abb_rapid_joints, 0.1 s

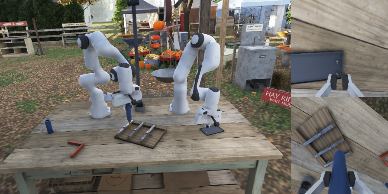R joints 15 0 21 131 0 49 6, 475 -56 254, 0 0 -100, 50 -87 0, 32. L joints -76 23 47 153 -34 17 -161, 440 482 55, 3 -13 -99, 31 -94 13, 10. Camera 1645 70 798, -93 -1 -38, 1 100 -5
T_ROB_R: MoveAbsJ [15.3,-0.2,20.9,131.1,0.2,49.1,6.1], vmax, fine, tool0;
T_ROB_R: g_MoveTo 32.1;
T_ROB_L: MoveAbsJ [-76.1,22.6,46.8,152.8,-33.7,16.6,-160.6], vmax, fine, tool0;
T_ROB_L: g_MoveTo 10.1;

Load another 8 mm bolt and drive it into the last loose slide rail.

T_ROB_R: MoveAbsJ [15.4,-0.3,20.9,131.0,0.2,49.3,6.1], vmax, fine, tool0;
T_ROB_R: g_MoveTo 0.0;
T_ROB_L: MoveAbsJ [-72.2,23.5,42.3,152.3,-37.0,14.8,-158.4], vmax, fine, tool0;
